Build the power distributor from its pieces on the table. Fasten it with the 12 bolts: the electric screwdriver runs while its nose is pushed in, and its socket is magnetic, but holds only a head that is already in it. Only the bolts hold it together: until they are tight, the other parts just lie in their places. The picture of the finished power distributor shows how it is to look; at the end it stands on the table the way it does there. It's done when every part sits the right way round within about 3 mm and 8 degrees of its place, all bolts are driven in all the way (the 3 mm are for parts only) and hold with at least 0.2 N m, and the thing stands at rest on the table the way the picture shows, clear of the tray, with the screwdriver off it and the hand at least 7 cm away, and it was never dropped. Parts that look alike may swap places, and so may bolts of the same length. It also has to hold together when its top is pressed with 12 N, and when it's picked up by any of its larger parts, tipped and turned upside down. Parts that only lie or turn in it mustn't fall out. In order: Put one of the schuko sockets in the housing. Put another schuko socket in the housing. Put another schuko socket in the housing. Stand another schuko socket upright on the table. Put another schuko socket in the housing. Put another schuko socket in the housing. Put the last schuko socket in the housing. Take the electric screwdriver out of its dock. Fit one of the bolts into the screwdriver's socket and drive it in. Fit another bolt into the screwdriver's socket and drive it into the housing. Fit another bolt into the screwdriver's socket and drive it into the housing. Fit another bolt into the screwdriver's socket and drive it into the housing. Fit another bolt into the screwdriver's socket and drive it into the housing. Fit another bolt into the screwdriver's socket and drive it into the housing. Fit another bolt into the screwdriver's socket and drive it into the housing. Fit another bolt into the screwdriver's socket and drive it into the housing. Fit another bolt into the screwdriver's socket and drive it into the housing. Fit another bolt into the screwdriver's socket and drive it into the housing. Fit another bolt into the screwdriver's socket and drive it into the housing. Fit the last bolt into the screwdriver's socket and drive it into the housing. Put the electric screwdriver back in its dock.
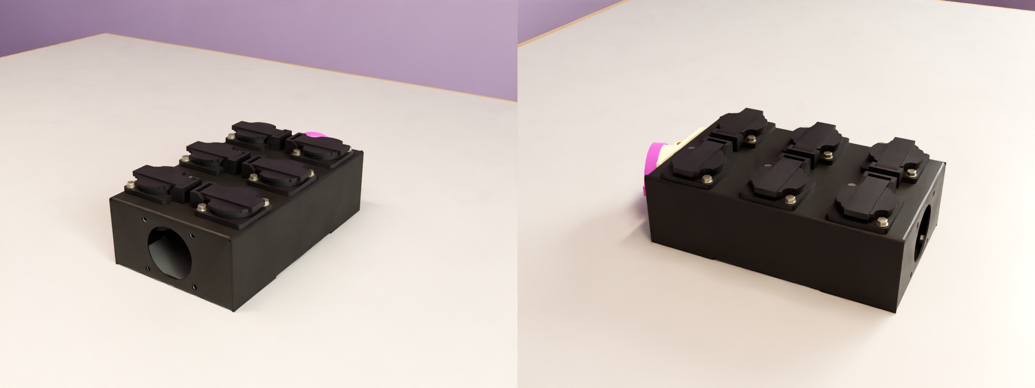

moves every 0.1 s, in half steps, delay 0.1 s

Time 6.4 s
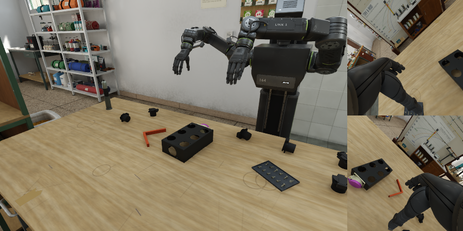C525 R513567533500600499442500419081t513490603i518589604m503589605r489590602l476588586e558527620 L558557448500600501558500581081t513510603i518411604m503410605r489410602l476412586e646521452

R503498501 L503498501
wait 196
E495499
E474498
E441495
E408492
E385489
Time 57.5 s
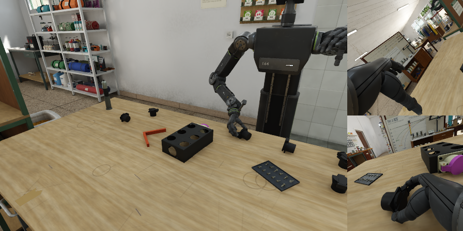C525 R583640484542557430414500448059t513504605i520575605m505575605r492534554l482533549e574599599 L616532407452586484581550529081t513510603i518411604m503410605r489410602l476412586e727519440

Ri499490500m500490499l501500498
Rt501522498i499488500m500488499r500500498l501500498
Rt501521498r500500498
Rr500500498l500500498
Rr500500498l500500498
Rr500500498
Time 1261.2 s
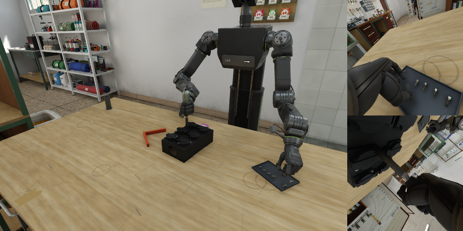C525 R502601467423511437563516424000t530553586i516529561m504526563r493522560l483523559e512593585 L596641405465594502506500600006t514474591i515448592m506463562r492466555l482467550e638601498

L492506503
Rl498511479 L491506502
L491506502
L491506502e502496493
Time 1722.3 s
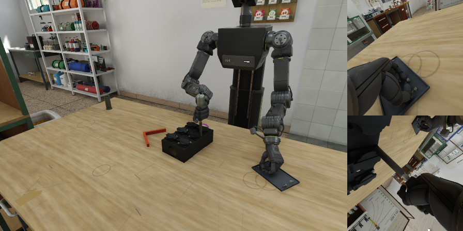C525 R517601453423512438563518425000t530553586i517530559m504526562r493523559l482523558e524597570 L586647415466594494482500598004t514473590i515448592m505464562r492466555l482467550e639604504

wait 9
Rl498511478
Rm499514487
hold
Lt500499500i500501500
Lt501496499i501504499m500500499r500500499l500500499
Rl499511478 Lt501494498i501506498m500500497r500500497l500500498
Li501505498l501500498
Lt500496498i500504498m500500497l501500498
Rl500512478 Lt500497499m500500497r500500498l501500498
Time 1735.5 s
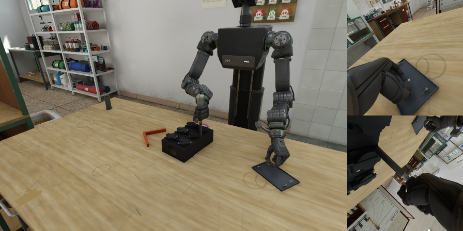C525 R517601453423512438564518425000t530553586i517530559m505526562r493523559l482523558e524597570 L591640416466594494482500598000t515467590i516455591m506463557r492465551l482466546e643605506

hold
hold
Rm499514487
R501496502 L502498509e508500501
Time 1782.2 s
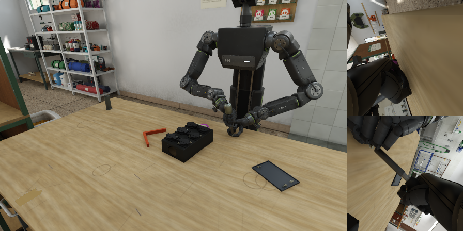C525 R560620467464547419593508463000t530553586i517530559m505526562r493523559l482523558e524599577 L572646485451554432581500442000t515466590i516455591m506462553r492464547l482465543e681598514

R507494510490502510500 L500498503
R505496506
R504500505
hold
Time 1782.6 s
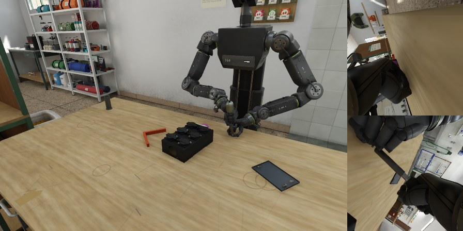C525 R561619468462541417592510462000t530553586i517530559m505526562r493523559l482523558e526601579 L572646485451554432581500442000t515466590i516455591m506462553r492464547l482465543e681598514

R501500504i500507487
hold
hold
hold
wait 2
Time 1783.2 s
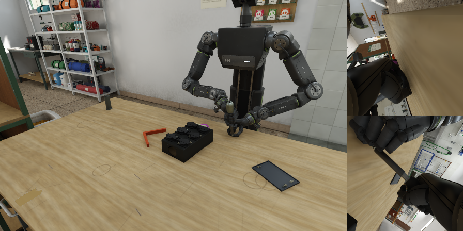C525 R561620468462541417592510462000t530553586i517530559m505526562r493523559l482523558e526601579 L572646485451554432581500442000t515466590i516455591m506462553r492464547l482465543e681598514

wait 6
Li501506497
hold
hold
Rr499515486 Lt501494497
hold
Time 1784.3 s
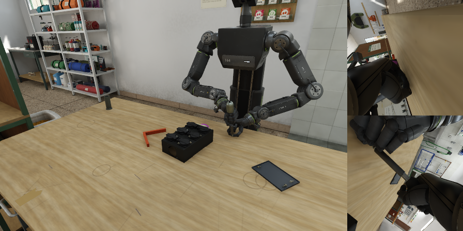C525 R561620468462541417592510462000t530553586i517530559m505526562r493523559l482523558e526601579 L572646485451554432581500442000t515466590i516455591m506462553r492464547l482465543e681598514

hold
hold
hold
hold
hold
Rr498514486
hold
hold
hold
hold
hold
Rr498515486
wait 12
Rr497514486
Lt500494496
hold
hold
hold
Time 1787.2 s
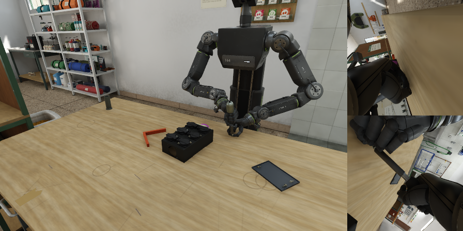C525 R561620468462541417592510462000t530553586i517530559m505526562r492523559l482523558e526601579 L572646485451554432581500442000t515466590i516455591m506462553r492464547l482465543e681598514

Rr499515486
hold
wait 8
Li501505497
hold
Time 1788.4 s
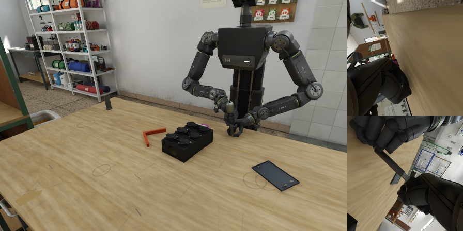C525 R561620468462541417592510462000t530553586i517530559m505526562r493523559l482523558e526601579 L572646485451554432581500442000t515466590i516455591m506462553r492464547l482465543e681598514

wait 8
Ri499507488
hold
hold
hold
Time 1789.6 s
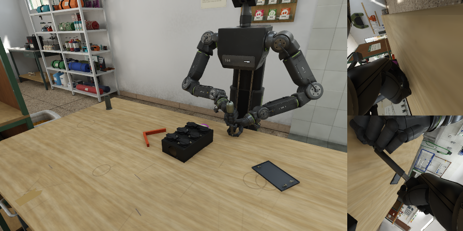C525 R561620468462541417592510462000t530553586i516530559m505526562r493523559l482523558e526601579 L572646485451554432581500442000t514466590i516455591m506462553r492464547l482465543e681598514

Ri500507488
Lt501494497
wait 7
R501500502
R502502503
R502504503
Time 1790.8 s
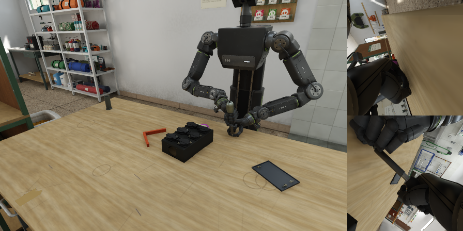C525 R561620468462541417592510462000t530553586i516530559m505526562r493523559l482523558e526601579 L572646485451554432581500442000t514466590i516455591m506462553r492464547l482465543e681598514

R501504504
hold
R501500504
R502500503
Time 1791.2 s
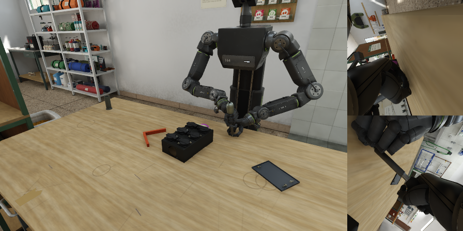C525 R562621468462541417592510462000t530553586i516530559m505526562r493523559l482523558e526601579 L572646485451554432581500442000t515466590i516455591m506462553r492464547l482465543e681598514

R501500502
R501502502
R500502503
hold
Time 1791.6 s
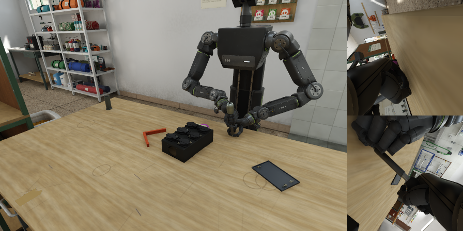C525 R562621468462541417592510462000t530553586i516530559m505526562r493523559l482523558e526601579 L572646485451554432581500442000t515466590i516455591m506462553r492464547l482465543e681598514

R500504503
hold
R501504504
R501504504
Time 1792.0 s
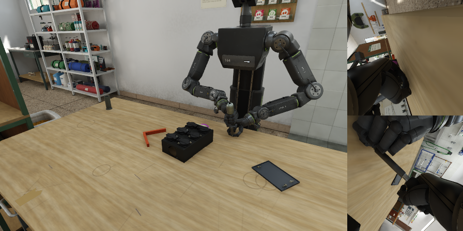C525 R562621468462542418592510463000t530553586i516530559m505526562r493523559l482523558e526601579 L572646485451554432581500442000t515466590i516455592m506462553r492464547l482465543e681598514

Ri501507488
R501504502
R504502502
R504502502
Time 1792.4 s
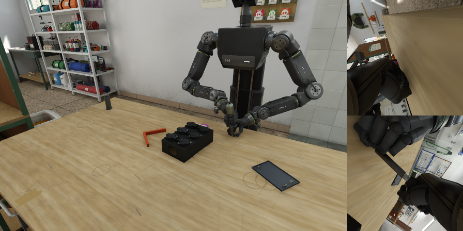C525 R562622468462542418592510463000t530553586i517530559m505526562r493523559l482523558e526601579 L572646485451554432581500442000t515466590i516455591m506462553r492464547l482465543e681598514

R502502503
hold
R498502504
hold
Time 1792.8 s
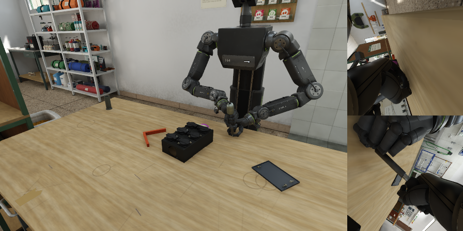C525 R562622468462543418592510463000t530553586i517530559m505526562r493523559l482523558e526601579 L572646485451554432581500442000t515466590i516455591m506462553r492464547l482465543e681598514

R497502502
R496504501
R497504500
R500504500i500507488
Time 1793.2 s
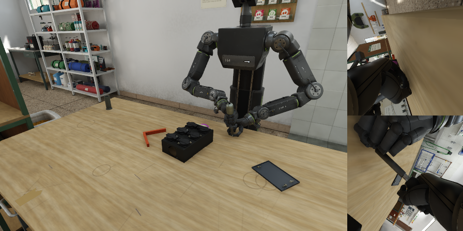C525 R561622468462543418592510462000t530553586i517530559m505526562r493523559l482523558e526601579 L572646485451554432581500442000t515466590i516455591m506462553r492464547l482465543e681598514

R503502500
hold
R504500502
R502502503
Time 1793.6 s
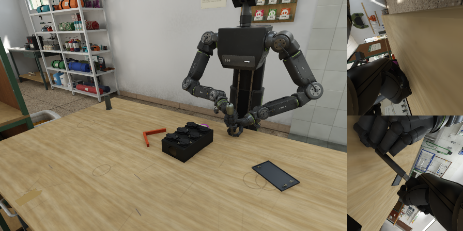C525 R562622468462543418592510463000t530553586i517530559m505526562r493523559l482523558e526601579 L572646485451554432581500442000t515466590i516455591m506462553r492464547l482465543e681598514

Rm499514487
R501504504
hold
R500504503
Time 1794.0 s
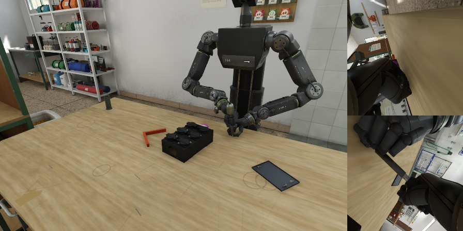C525 R562622468462543418592510463000t530553586i517530559m504526562r493523559l482523558e526601579 L572646485451554432581500442000t515466590i516455591m506462553r492464547l482465543e681598514

hold
R500502503
R501500502
R501498502
hold
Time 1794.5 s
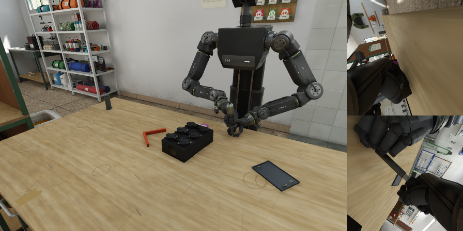C525 R562622468462543418592510463000t530553586i517530559m504526562r493523559l482523558e526601579 L572646485451554432581500442000t515466590i516455591m506462553r492464547l482465543e681598514

hold
hold
Rm500514487
Rr498514485
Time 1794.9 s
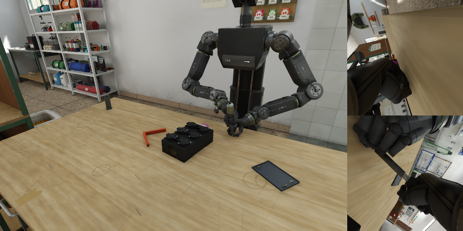C525 R562621468462543418592510463000t530553586i517530559m504526562r493523559l482523558e526601579 L572646485451554432581500442000t515467590i516455591m506462553r492464547l482465543e681598514

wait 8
Rr498515486
hold
hold
hold
hold
hold
hold
Lt500493496
hold
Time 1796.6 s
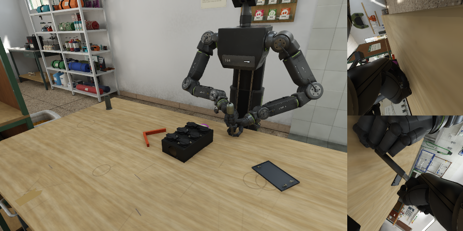C525 R562621468462543418592510463000t530553586i517530559m505526562r493523559l482523558e526601579 L572646485451554432581500442000t515466590i516455591m506462553r492464547l482465543e681598514

hold
hold
hold
Lt501493496
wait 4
Rr499515486
hold
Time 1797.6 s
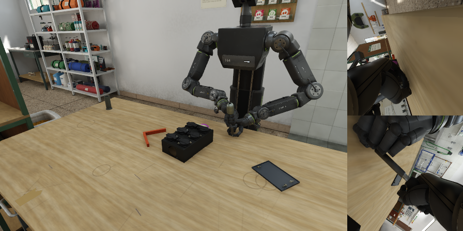C525 R562621468462543418592510463000t530553586i517530559m505526562r493523559l482523558e526601579 L572646485451554432581500442000t515466590i516455591m506462553r492464547l482465543e681598514

hold
Rm500514487
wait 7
Rr498514486
hold
hold
hold
R500500503
R500498503
R500496503
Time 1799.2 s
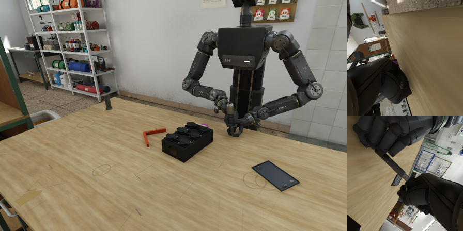C525 R562621468462542418592510463000t530553586i517530559m505526562r493523559l482523558e526601579 L572646485451554432581500442000t515466590i516455591m506462553r492464547l482465543e681598514

R500494500
R500494500
R500492500
R498488501
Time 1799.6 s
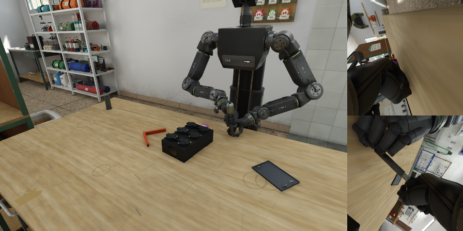C525 R562621468462542418592510462000t530553586i517530559m505526562r493523559l482523558e526601579 L572646485451554432581500442000t515466590i516455591m506462553r492464547l482465543e681598514

R498484501
R494488499505500496500
R491496494510500490500
R487506490517498480500
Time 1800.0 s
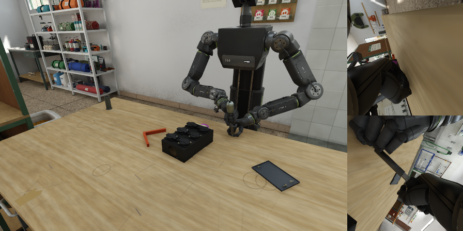C525 R561619467462544418592509463000t530553586i517530559m505526562r493523559l482523558e525600578 L572646485451554432581500442000t515466590i516455591m506462553r492464547l482465543e681598514

R484514485526496471500
R482516483527496470500r498515486e464464462
R485514486525496474500
R490510493517498482500 L501500502
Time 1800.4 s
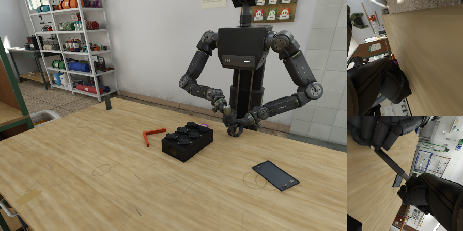C525 R559622465471558424594501465000t530553586i517530559m505526562r493523559l482523558e520595572 L572646485451554432581500442000t515466590i516455591m506462553r492464547l482465543e681598514

hold
hold
hold
hold
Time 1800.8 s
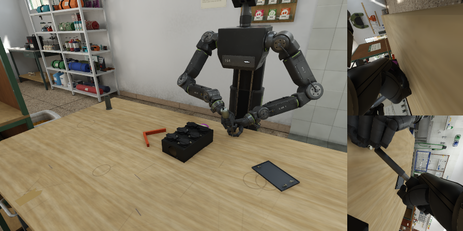C525 R558624464475564427594497465000t530553586i517530559m505526562r493523559l482523558e518594571 L572646485451554432581500442000t515466590i516455591m506462553r492464547l482465543e681598514

hold
hold
hold
Rm499513487
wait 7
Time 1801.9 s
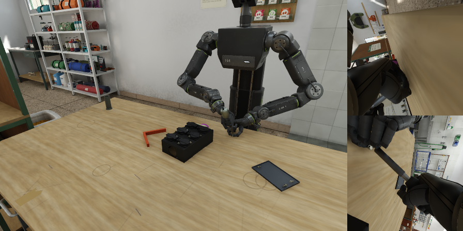C525 R558624464475564427594497465000t530553586i517530559m505526562r493523559l482523558e518593571 L572646485451554432581500442000t514466590i516455591m506462553r492464547l482465543e681598514

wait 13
Rm500513486
hold
hold
hold
hold
hold
Rm500514487
hold
Rl498511478
hold
hold
hold
hold
Rl499512478
hold
hold
hold
Rm499514487
Rl499512478
hold
hold
hold
hold
hold
hold
hold
hold
hold
hold
hold
hold
Li501505498
hold
hold
Rr498514486
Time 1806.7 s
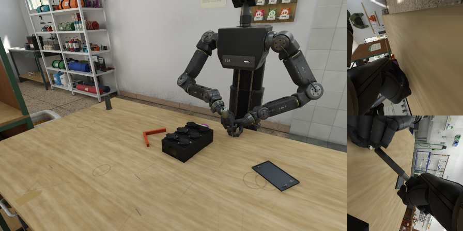C525 R558624464475564427594497465000t530553586i517530559m504526562r493523559l482523558e518593571 L572646485451554432581500442000t514466590i516455592m506462553r492464547l482465543e681598514

Li501505497
hold
hold
hold
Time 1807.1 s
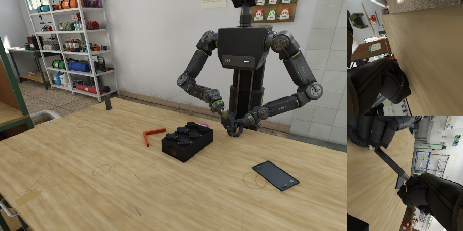C525 R558624464475564427594497465000t530553586i517530559m504526562r493523559l482523558e518593571 L572646485451554432581500442000t514466590i516455592m506462553r492464547l482465543e681598514

hold
hold
hold
hold
hold
hold
hold
hold
hold
hold
hold
Ri500507487
hold
Rm500513487
hold
hold
Lt502493496
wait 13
Lt502493496
hold
hold
hold
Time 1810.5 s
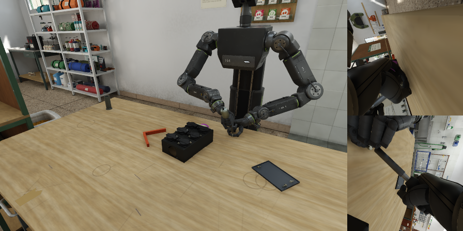C525 R558624464475564427594497465000t530553586i517530559m505526562r493523559l482523558e518593571 L572646485451554432581500442000t515466590i516455592m506462553r492464547l482465543e681598514

Rr499514485
hold
hold
hold
hold
hold
hold
hold
Rr498515486
hold
hold
hold
hold
hold
hold
Ri500507488
hold
hold
hold
Rr497514486
hold
Rm499513487
hold
hold
Rr499515486
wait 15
Rm500513487
hold
hold
hold
R498494501
R498490501
R498490501
hold
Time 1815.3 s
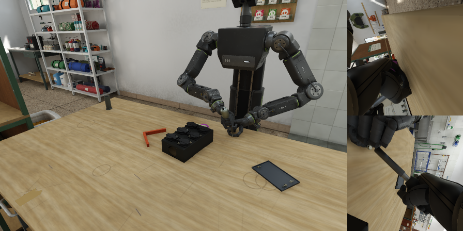C525 R558623464475564427594497465000t530553586i517530559m505526562r493523559l482523558e518593571 L572646485451554432581500442000t515466590i516455592m506462553r492464547l482465543e681598514

hold
hold
R501496502i501507487
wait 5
Rr497514486
hold
hold
hold
Ri500507488
Rr499515486
hold
hold
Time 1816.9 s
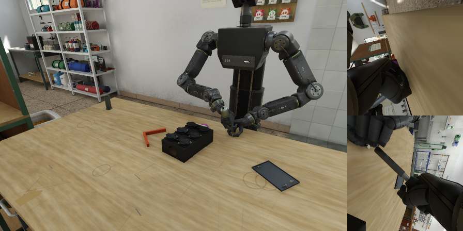C525 R558623464475564427594497465000t530553586i517530559m505526562r493523559l482523558e518593571 L572646485451554432581500442000t515466590i516455592m506462553r492464547l482465543e681598514

hold
hold
hold
hold
hold
hold
hold
Lt502494496
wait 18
Rr497514486
hold
Lt501494497i501506496
hold
hold
Rr499515486
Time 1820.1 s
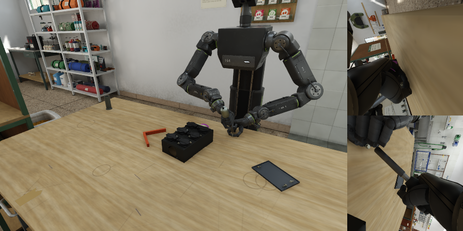C525 R558623464475564427594497465000t530553586i517530559m505526562r492523559l482523558e518593571 L572646485451554432581500442000t515466590i516455592m506462553r492464547l482465543e681598514

Rm499514487
hold
hold
hold
hold
hold
Ri500507487
hold
hold
hold
Rm500514487
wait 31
Rm500513486
hold
hold
hold
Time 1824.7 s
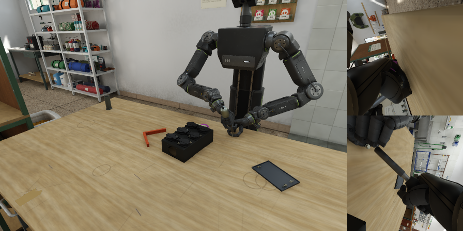C525 R558623464475564427594497465000t530553586i517530559m504526562r493523559l482523558e518593571 L572646485451554432581500442000t515466590i516455592m506462553r492464547l482465543e681598514

hold
hold
hold
Rm499514487
Ri500507488
Rr497514486
hold
hold
hold
hold
Rr499514486
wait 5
Rm500514487
R501496504498500501500
R504490509493500508500
R509486516486502515500
R514484519481502522500
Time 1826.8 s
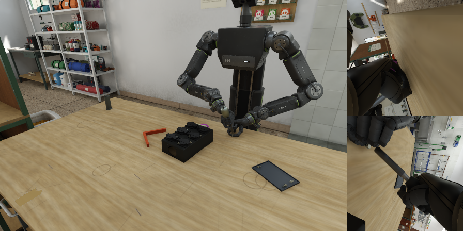C525 R559621465471559424594501465000t530553586i517530559m505526562r493523559l482523558e519594572 L572646485451554432581500442000t515466590i516455592m506462553r492464547l482465543e681598514

R518484521478502524500
R519484523475504526500
R521484524475504526500
R522484526475504526500
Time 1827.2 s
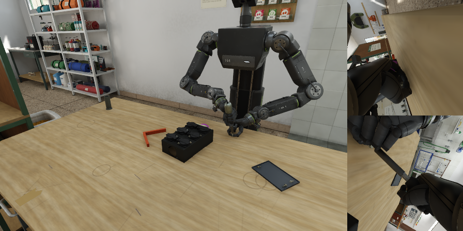C525 R561619468463545418593508463000t530553586i517530559m505526562r493523559l482523558e524600578 L572646485451554432581500442000t515466590i516455592m506462553r492464547l482465543e681598514

R519486526478504524500
R514488519483504518500
R510492513488502511500
R506496508
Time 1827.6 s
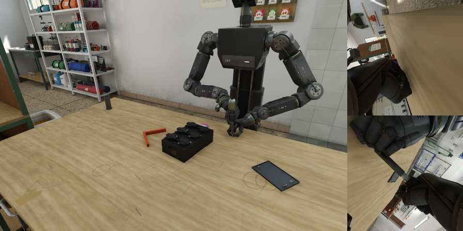C525 R564617471457530415590515460000t530553586i517530559m505526562r493523559l482523558e530604583 L572646485451554432581500442000t515466590i516455592m506462553r492464547l482465543e681598514

R504500505
R501502502
hold
R500500503
